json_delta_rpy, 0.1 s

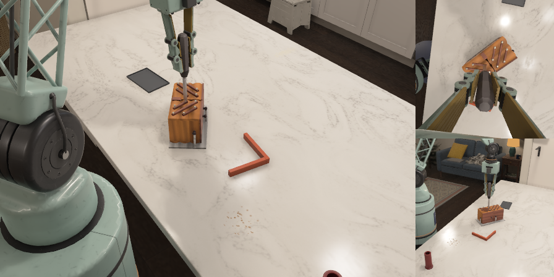R 569 -94 252, -2 -6 -100, 85 -52 2, 28. Base. Camera -384 -426 822, 73 20 -65, 26 -97 0

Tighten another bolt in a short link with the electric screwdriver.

{"arm": {"position": {"x": 0.1, "y": 0.1, "z": -0.5}, "grip": 0.00}}
